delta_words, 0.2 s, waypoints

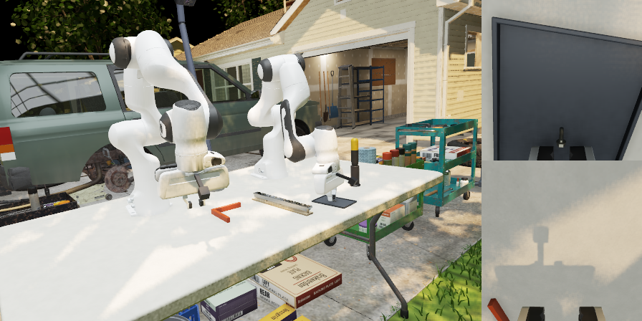R -151 287 922, -5 99 12, -92 0 -39, 24. L 337 425 1311, 7 100 -6, -63 0 -78, 11. Camera 447, -1 19 98, 100 8 0

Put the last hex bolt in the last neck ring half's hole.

L down 5 tipaway 0
